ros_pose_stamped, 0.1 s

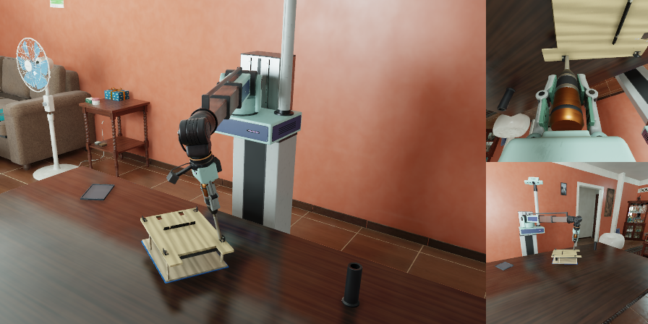R 766 389 222, -24 6 -97, -48 -88 6, 34. Base. Camera 1729 1131 792, -78 -52 -35, -56 83 3
pose: {position: {x: 0.7661, y: 0.3887, z: 0.2225}, orientation: {x: -0.961, y: 0.247, z: 0.124, w: 0.002}}
gripper: {position: 0.0341}
base: {forward: 0.0000, left: 0.0000, turn_left: 0.000}

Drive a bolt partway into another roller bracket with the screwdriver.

pose: {position: {x: 0.7662, y: 0.3882, z: 0.2227}, orientation: {x: -0.961, y: 0.247, z: 0.123, w: 0.001}}
gripper: {position: 0.0000}
